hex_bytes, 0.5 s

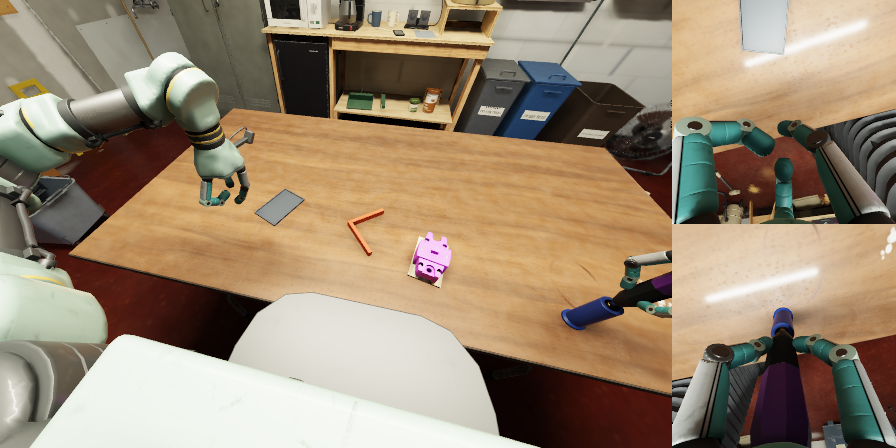R 573 406 161, 2 100 3, 55 2 -84, 26, tips 0 -22 146, 18 9 146, -18 10 146. L -237 376 383, 0 100 0, 100 0 -1, 9, tips 0 0 146, 16 -10 109, -16 -10 109. Base. Camera 567, 0 78 63, 100 0 0

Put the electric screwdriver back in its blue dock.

7F4810874800800800EBA800800800800800800800800800800800800800800800EE8800800800800800800800800800800800800
